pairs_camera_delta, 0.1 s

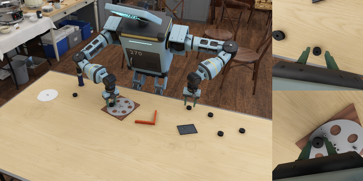R -176 99 1698, 0 81 59, 86 -30 41, 45. L 371 95 1646, 0 82 58, -95 -17 24, 50. Base. Camera 1090, 0 -81 -58

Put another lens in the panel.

R: position x=+1 y=-2 z=-1 rotation rx=-0.1 ry=+0.0 rz=+0.0 grip=+5 | L: position x=+3 y=+5 z=+18 rotation rx=+0.0 ry=+7.7 rz=+5.5 grip=+2
